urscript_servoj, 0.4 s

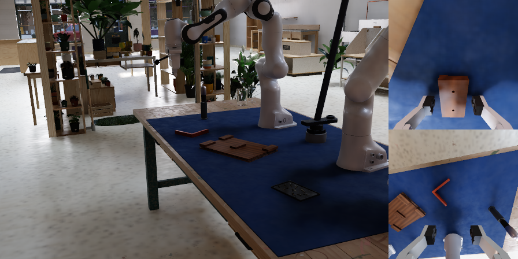R joints 0 -1 -10 120 0 61 0, 591 -454 330, 0 0 -100, -17 -99 0, 50. L joints -137 33 43 147 -71 23 -174, 123 752 18, 0 0 -100, 60 -80 0, 55. Camera 1180 1678 610, -30 -92 -26, -95 32 -3
servoj([0.0001, -0.0217, -0.1737, 2.1009, -0.0011, 1.0654, -0.0050]) # right
rq_move(95) # right
servoj([-2.3917, 0.5700, 0.7429, 2.5574, -1.2321, 0.3983, -3.0362]) # left
rq_move(80) # left

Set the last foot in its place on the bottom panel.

servoj([-2.3818, 0.5778, 0.7307, 2.5528, -1.2472, 0.3952, -3.0257]) # left
